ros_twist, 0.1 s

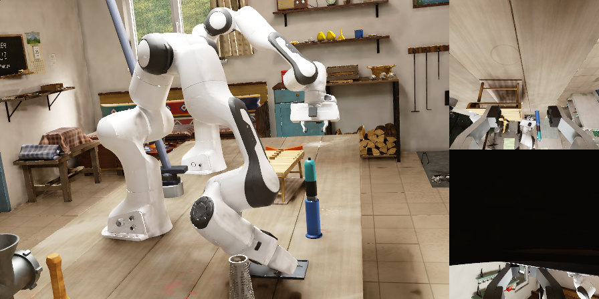R 500 -626 19, 42 58 -70, -81 59 0, 11. L 531 337 164, -5 -42 -91, 99 -11 0, 60. Camera 720 -1784 579, -26 94 -22, 97 24 -9

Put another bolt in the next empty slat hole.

right_twist: {linear: {x: 0.003, y: 0.001, z: -0.002}, angular: {x: 0.00, y: -0.01, z: -0.04}}
right_gripper: {position: 0.000}
left_twist: {linear: {x: 0.000, y: 0.000, z: 0.000}, angular: {x: 0.00, y: 0.00, z: 0.00}}
left_gripper: {position: 0.060}
